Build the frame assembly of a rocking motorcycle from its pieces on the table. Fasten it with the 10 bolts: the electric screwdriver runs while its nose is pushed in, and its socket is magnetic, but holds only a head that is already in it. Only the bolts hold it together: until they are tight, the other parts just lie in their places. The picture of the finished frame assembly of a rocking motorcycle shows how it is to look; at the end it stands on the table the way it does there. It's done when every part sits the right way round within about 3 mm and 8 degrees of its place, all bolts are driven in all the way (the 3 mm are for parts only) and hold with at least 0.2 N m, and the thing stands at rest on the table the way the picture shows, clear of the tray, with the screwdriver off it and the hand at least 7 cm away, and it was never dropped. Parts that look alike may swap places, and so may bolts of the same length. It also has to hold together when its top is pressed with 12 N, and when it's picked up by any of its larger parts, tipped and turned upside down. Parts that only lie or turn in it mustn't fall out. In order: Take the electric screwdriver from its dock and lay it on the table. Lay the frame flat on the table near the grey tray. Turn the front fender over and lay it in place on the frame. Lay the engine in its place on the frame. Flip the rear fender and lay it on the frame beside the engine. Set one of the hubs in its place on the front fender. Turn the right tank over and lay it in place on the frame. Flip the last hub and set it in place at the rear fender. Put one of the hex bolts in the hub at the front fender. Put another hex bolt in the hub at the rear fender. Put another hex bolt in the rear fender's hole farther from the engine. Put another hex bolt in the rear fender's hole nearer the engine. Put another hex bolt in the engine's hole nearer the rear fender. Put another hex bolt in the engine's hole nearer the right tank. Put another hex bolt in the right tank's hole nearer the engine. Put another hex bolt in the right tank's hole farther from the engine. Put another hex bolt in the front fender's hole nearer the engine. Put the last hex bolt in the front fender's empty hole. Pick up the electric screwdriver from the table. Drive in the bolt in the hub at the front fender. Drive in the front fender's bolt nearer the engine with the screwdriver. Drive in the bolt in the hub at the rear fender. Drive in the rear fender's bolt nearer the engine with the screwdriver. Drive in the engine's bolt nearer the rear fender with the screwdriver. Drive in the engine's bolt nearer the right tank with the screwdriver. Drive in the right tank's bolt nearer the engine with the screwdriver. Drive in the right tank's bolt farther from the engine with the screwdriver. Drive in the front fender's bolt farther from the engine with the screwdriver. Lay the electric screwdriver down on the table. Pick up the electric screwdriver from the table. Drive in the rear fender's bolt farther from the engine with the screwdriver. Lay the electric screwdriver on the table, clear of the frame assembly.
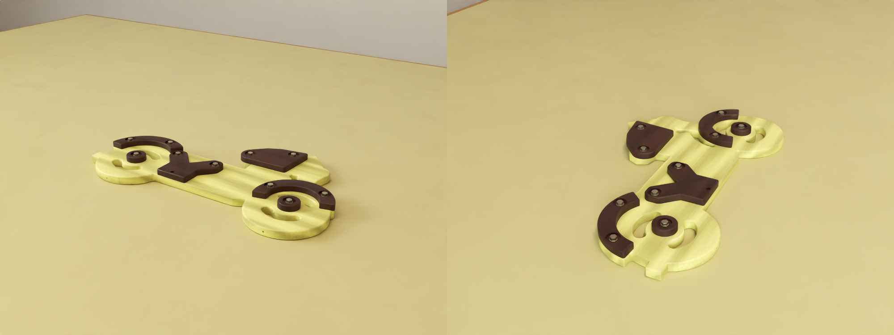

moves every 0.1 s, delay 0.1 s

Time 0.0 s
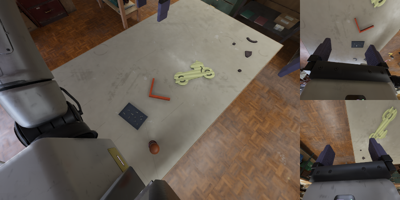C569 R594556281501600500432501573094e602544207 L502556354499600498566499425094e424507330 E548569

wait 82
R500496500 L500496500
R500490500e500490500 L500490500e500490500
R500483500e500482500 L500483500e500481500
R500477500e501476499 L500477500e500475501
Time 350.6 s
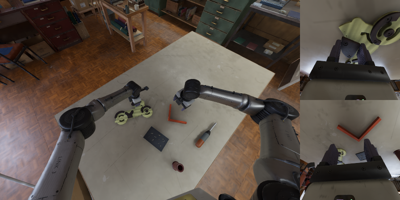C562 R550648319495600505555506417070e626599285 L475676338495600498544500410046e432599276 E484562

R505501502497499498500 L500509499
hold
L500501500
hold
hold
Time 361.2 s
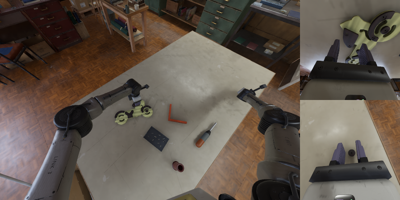C562 R697677356568558544555499416031e633604276 L475670338496600498543500410053e430595276 E484562

hold
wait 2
R499500500
hold
hold
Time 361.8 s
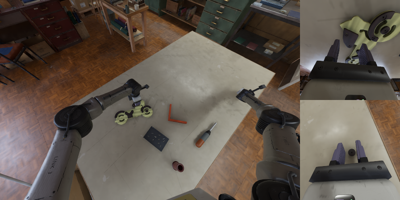C562 R697678356568558544555499416031e632605276 L475670338496600498543500410053e430595276 E484562

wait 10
R500501500
R500504500
R500506500500500499500
R500507500
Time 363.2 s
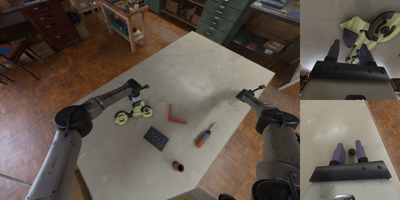C562 R697678356568558544555499416031e631606276 L475670338496600498543500410053e430595276 E484562

R501505500
hold
R500500500
hold
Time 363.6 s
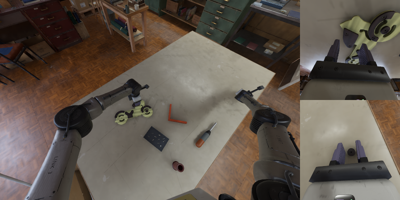C562 R697680356569558544555499416031e628609278 L475670338496600498543500410053e430595276 E484562

R500500500500500500478
hold
hold
hold
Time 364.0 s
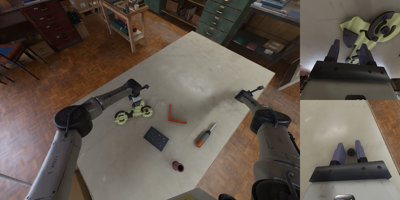C562 R697680356569558544555499416022e628609278 L475670338496600498543500410053e430595276 E484562

hold
hold
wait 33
R501496500
R501489500
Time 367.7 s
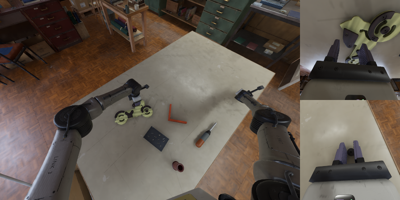C562 R697680356569558544555499416021e628609278 L475670338496600498543500410053e430595276 E484562

R495479499499500502500
R486471497499500504500
R472473494498500508500
R457484491496500513500
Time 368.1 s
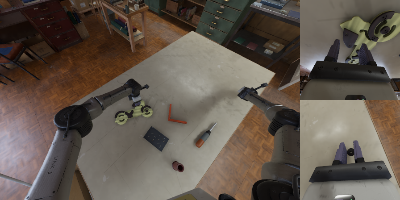C562 R693671355567561543555500416021e637599272 L476670338496600498543500410053e430595276 E484562

R447493490494500515500
R444497489494500516500
R445496489494501516500
R446495488494501516500
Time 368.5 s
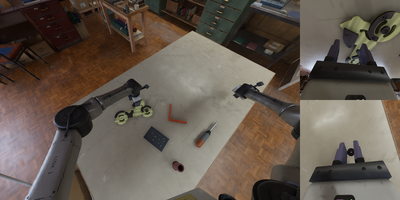C562 R671667351552576538554505416021e646588265 L475670338496600498543500410053e430595276 E484562

R445495488494500516500
R445495487494500516500
R445495488493501516500
R446495488493501515500
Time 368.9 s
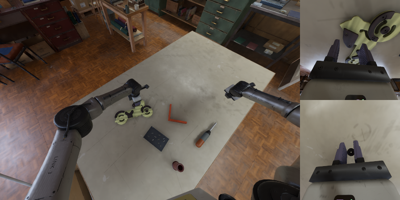C562 R645665344531590530551510415021e648583262 L475670338496600498543500410053e430595276 E484562

R444495488493501516500
R443495488493501516500
R443495488493501515500
R442495487493501515500e495501508
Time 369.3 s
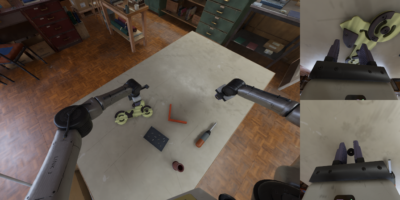C562 R625662340514597521548513413021e648583263 L475670338496600498543500410053e430595276 E484562

R442494488492501515500
R443493489492501515500
R444494489492501515500
R444494488492501515500 L500500500500500500503
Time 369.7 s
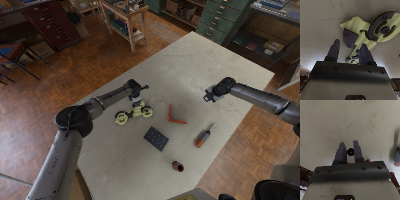C562 R600660334493599511544513411021e646585266 L475671338496600498544500410053e431596276 E484562

R444494488492501515500 L500498499500499500500
R443494488492501515500 L500496498500498498496
R444494488492502514500e488510514 L499493495499495495500
R445493487492501514500 L498490492498492493488
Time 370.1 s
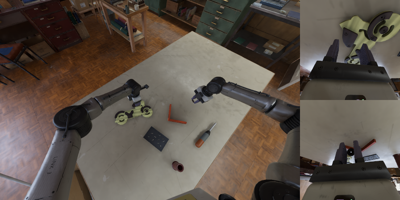C562 R576657329472596500539511409021e641590271 L475670337498600498546499411056e429595276 E484562

R446493487492501515500 L497486488496488490500
R447493488492501515500 L497482484495485487484
R447493488492501514500 L496479481493483485500
R446492487492501514500 L496477480491482485496e467498486
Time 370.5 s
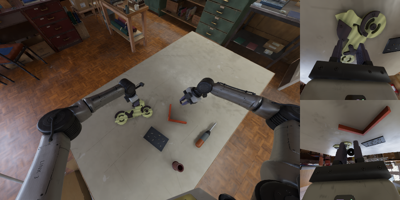C562 R553654324453587489536508407021e636595277 L474663331515599493560485422039e419595273 E484562

R446491487491501514500e480516515 L496477480490482485500
R447489489491500513500 L497477481489483485500
R446488489491500513500 L497476481488483485500
R445489488491500514500 L496475481487483485496
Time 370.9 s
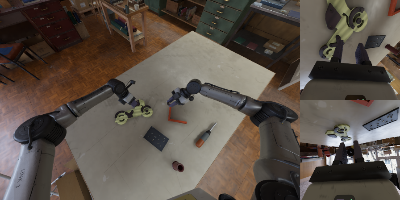C562 R527648318435573478534502406021e624604285 L473651322541590485573458446035e403594265 E484562

R445490488491500514500 L495475481486484486500
R446491490491500513500e468520512 L496476481486485486500
R446491491491500513500 L497477482486485486500
R447492490491500513500 L495477482485485486500e479502481
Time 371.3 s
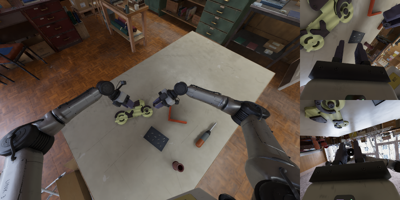C562 R506644314424557470534497406021e614611289 L471642315560578481572437471031e395596259 E484562

R449493489490500513500 L495477481483486487500
R452492489491500512500 L496477482483488487500
R463493492493500509500 L500482486484490488500
R475495495495500507500e481509501 L505488490486492490500
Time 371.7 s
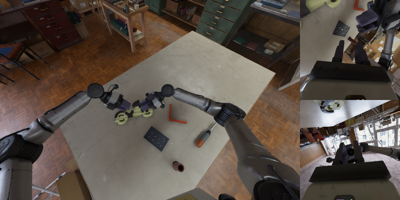C562 R485640309415538463536490407021e599621291 L469632307577560478561421502031e387597251 E484562

R488498498 L510496494490495493500
R496500499 L513503500
L512507503
L508506502500500500500
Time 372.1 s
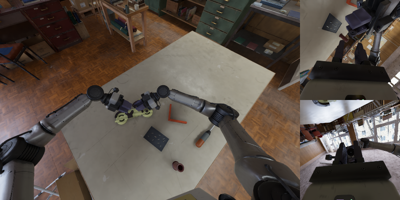C562 R480640308414533462536489408021e593623292 L473632306583551477554417515031e387600249 E484562

L504503501
hold
hold
hold
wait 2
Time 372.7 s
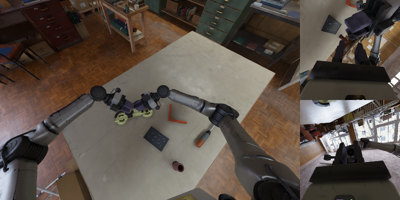C562 R480640308414533462536489408021e593623292 L475633306583551477554417515031e389601250 E484562

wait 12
L502501500
L505503501
L508504502500499500500
L509505502
L508505502
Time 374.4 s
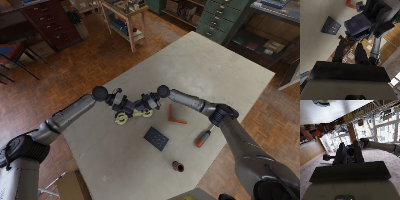C562 R480640308414533462536489408021e593623292 L478634307583551478554417516031e390602251 E484562

L506504502
L503502501
L501501500
L500500500500500500478
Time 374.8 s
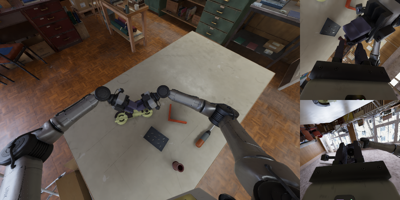C562 R480640308414533462536489408021e593623292 L479635307583551478554417516031e391603252 E484562

L500500500
hold
hold
hold
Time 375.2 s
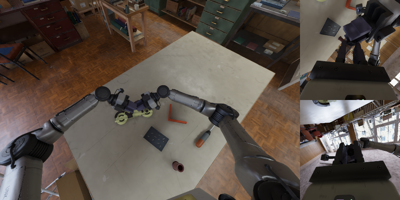C562 R480640308414533462536489408021e593623292 L479635307583551478554417516021e392603252 E484562

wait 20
R500500500500500500514
R500500500500500500510
hold
hold
hold
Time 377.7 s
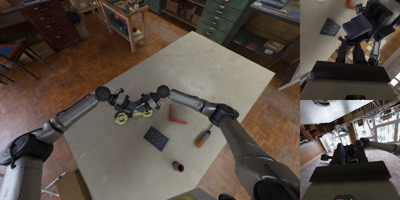C562 R480640308414533462536489408035e593623292 L479635307583551478554417516021e392603252 E484562

hold
R501500500
R504502501
R509505502
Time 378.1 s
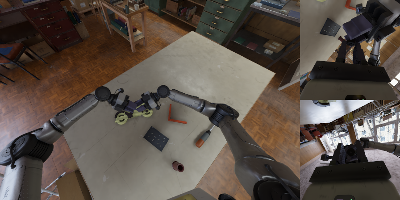C562 R480640308414533462536489408031e593623292 L479635307583551478554417516021e392603252 E484562

R516508505
R523508507
R530502511500500498500
R536497513501501494500 L500501500500500501500
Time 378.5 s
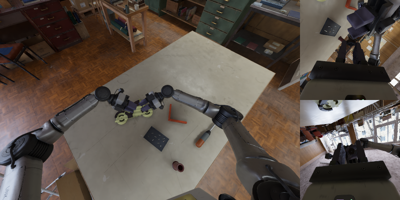C562 R488643311414533462536489408031e598624289 L479635307583551478554417516021e392603252 E484562

R540497511503502487500 L497505500499501504500
R542501506505502480500e531467505 L491512499497501508500
R543504504506502476500 L483522497493502515500e501486507
R544506505507503473500 L475530497490502522500
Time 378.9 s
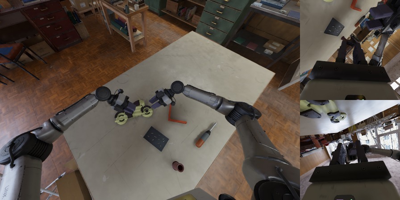C562 R505642315422553467531486406031e609615290 L477639307579557475561423518021e391602252 E484562

R544506505508504472500 L469537498490501528500
R544506504508505473500 L466542498490501531500
R544506503508505473500 L465542497491501532500
R545505504509505473500 L466540496492500532500
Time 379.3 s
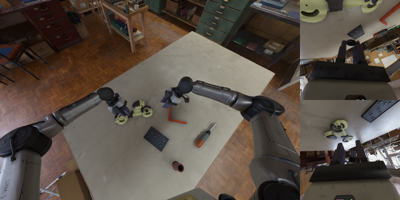C562 R524646316448583479519487403031e619602290 L463656305550579463587457526021e394596257 E484562

R545504504509505473500 L469536498494499529500e516493515
R544504504509505474500 L474533500496499524500
R539503504509505478500 L482529500498500517500
R531502503507504482500 L490525500499500510500
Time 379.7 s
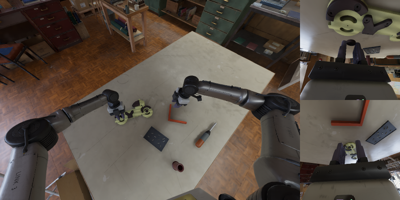C562 R543648318482598494508495400031e625594289 L451671305517588457596495529021e400594263 E484562

R521501501505503487500 L496519500
R512500501503501492500 L499513500
R505500501 L500506500
L500502500
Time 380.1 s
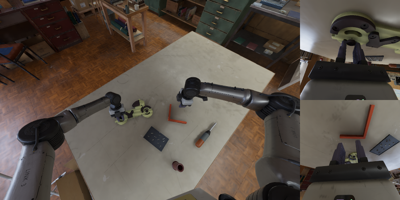C562 R552649319499600501504501400031e626592288 L449678305512589456596501529021e404598264 E484562

hold
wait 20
L500502500
L500504501501500500500
L500505501
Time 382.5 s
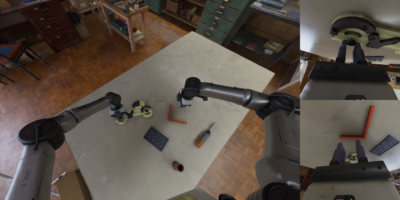C562 R552649319499600501504501400031e626592288 L449678305512589456596501529021e404598264 E484562

L500504500
L500503500
hold
hold
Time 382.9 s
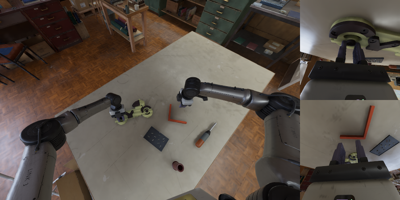C562 R552649319499600501504501400031e626592288 L449680305512589457596500529021e405599264 E484562

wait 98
R500500499500500500503 L500500500500500500514
R497502495500498500500 L500500500500500500507
R492504491500496500512
R484509482500492500500 L500496499
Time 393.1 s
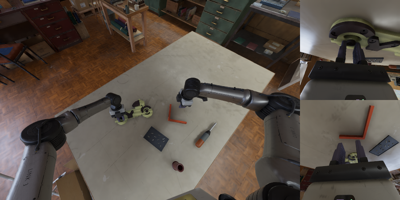C562 R551649318499600501506501400031e626592288 L449680305512590457596500529021e405599264 E484562

R478513473500488500518 L500490500
R473516466500485500500e484512509 L499481500
R469517463500484500510 L499476500e492483501
R468516463500483500500 L499478501
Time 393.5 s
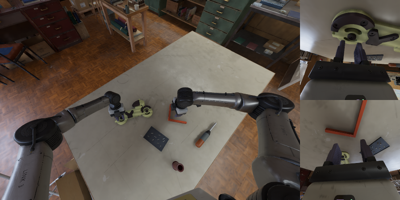C562 R541655306499600501524501403058e622596290 L449674305513590457596500529028e403596264 E484562

R470516463500483500506 L499484501
R471516463500483500500 L500492499
R470516462500483500500
R469516463500483500500 L500500500
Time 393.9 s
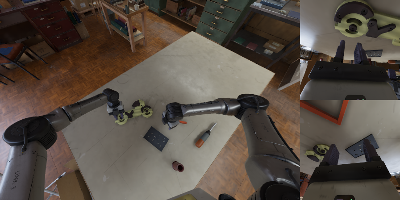C562 R529662290499600501547501412068e611604295 L449669305512590457596500529028e401592264 E484562

R469517463500483500500
R470517463500483500500
R471516463500483500505
R471516466499484500500
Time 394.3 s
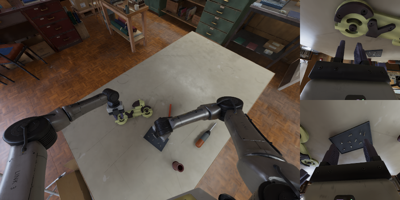C562 R516669274499600501568501427068e596614297 L449669305512590457596500529028e401592264 E484562

R473516470499486500500
R480513478500490500500
R488508485500493500497
R495503493
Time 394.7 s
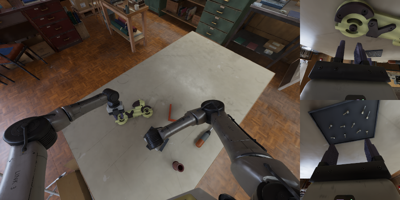C562 R506675263499600500580501441073e581622297 L449669305512590457596500529028e401592264 E484562

hold
hold
hold
hold
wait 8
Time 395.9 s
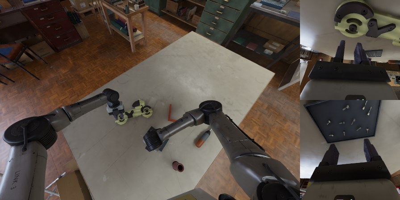C562 R506675262499600500581501442070e579623296 L449669305512590457596500529028e401592264 E484562

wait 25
R500500500500498500496 L499500500
R499500502501494501500 L497498501
R497500504502489502484 L493496502
R495499507504480503500 L487493503
R493499510505472504480 L480490504
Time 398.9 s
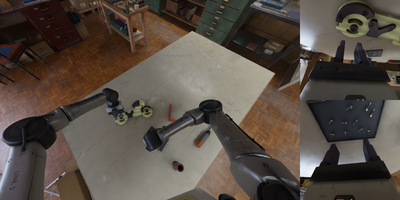C562 R505676263498600501586503449062e578621297 L447668305512590457596500529028e400591264 E484562

R493499512506467504500 L474486505
R493500513508465504489 L470484506
R492500513509464504500e493478514 L469483506
R492500512509463503496 L469482505e488486494
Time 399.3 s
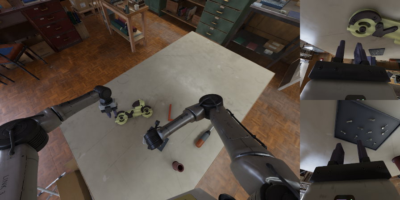C562 R502676269488599508599512500034e576612303 L435662308513590457596500529028e394587260 E484562

R491499513510464502500 L470480506
R492498514511465502500 L470480507
R492498513512465501500 L470482505
R493500512512467500500 L471483504
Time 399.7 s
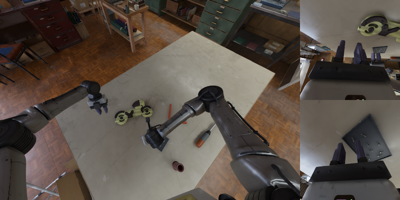C562 R499675275480597514588511547030e574605307 L424654310513590457596500529028e391583258 E484562

R493505510510472500500 L474485504
R494510508508479500500 L478488504
R497513503505488500500 L486493503
R499513500 L493496502
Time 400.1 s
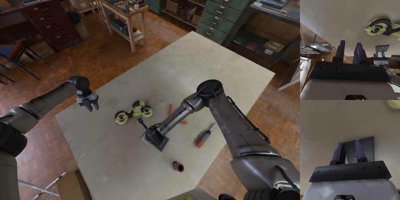C562 R496677280473594519561501579030e570599309 L413647312513589457596500529028e388580256 E484562

L497498500
L499499500
R500500500
hold
